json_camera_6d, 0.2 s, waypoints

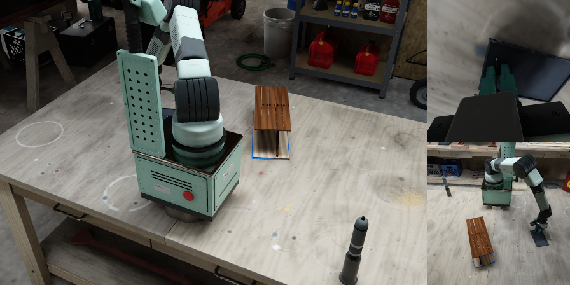R -230 -88 1814, 4 81 59, -25 -56 79, 10. Camera 1003, -1 -81 -58
{"arm": {"position": [-0.230, -0.088, 1.814], "rotation": [-0.967, 0.177, -0.185, -0.253, -0.561, 0.788], "gripper": 0.010}}

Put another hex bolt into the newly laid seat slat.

{"arm": {"position": [-0.230, -0.084, 1.817], "rotation": [-0.967, 0.177, -0.184, -0.253, -0.560, 0.789], "gripper": 0.010}}
